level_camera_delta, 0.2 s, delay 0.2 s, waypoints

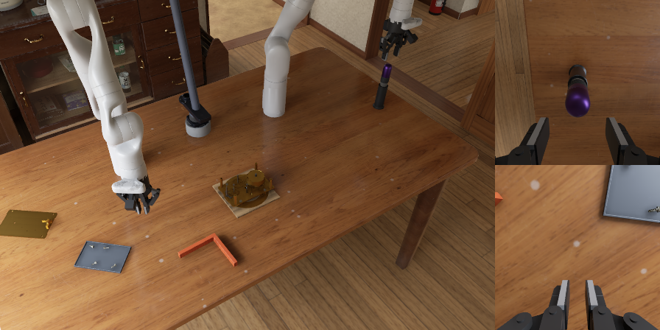R -323 1074 942, 1 100 0, -100 1 4, 16. L 564 937 1623, 0 100 0, -85 0 -53, 55. Camera 1194, 0 69 72, 100 0 0

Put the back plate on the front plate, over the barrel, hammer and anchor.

R453502479500493500498 L500500499500500500500
